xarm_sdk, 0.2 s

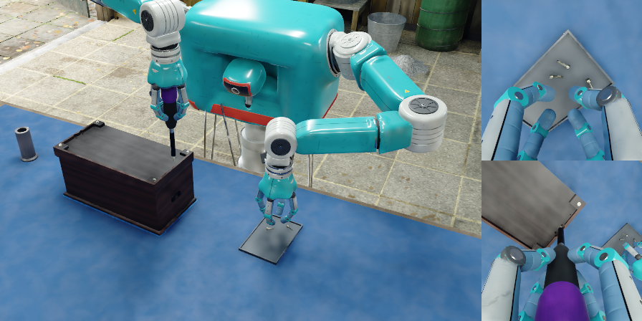R 456 -22 287, 0 0 -100, 18 98 0, 22, tips 0 -18 122, 17 0 122, 0 18 123, -17 0 122. L 419 223 56, -1 -1 -100, -100 5 1, 24, tips 0 19 123, 19 0 123, 0 -19 123, -19 0 123. Base. Camera 1286 546 837, -75 -36 -56, -43 90 0
right.set_servo_cartesian([455.9, -21.9, 287.3, 179.8, 0.0, 169.6])
right.set_gripper_position(150)
right.move_thumb(0.0, -17.9, 121.7)
right.move_index(17.5, 0.0, 122.2)
right.move_middle(0.0, 17.8, 122.5)
right.move_ring(-17.5, 0.0, 122.3)
left.set_servo_cartesian([419.1, 223.0, 56.4, 179.6, -0.7, -92.7])
left.set_gripper_position(162)
left.move_thumb(0.0, 18.9, 123.4)
left.move_index(18.7, 0.0, 122.8)
left.move_middle(0.0, -18.5, 123.2)
left.move_ring(-18.8, 0.0, 123.5)
base.move(0.0, 0.0, 0.0)

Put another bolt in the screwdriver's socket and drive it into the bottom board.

right.set_servo_cartesian([455.8, -21.8, 288.3, 179.7, 0.1, 169.6])
right.set_gripper_position(50)
right.move_thumb(0.0, 6.0, 106.8)
right.move_index(-14.3, -6.0, 99.3)
right.move_middle(-1.0, -14.2, 99.5)
right.move_ring(16.3, -6.0, 96.4)
left.set_servo_cartesian([417.2, 225.0, 53.2, 179.7, -0.1, -97.6])
left.set_gripper_position(160)
left.move_thumb(0.0, 19.0, 123.4)
left.move_index(18.8, 0.0, 122.8)
left.move_middle(0.0, -18.4, 123.0)
left.move_ring(-18.9, 0.0, 123.4)
base.move(0.1, 0.0, 0.0)
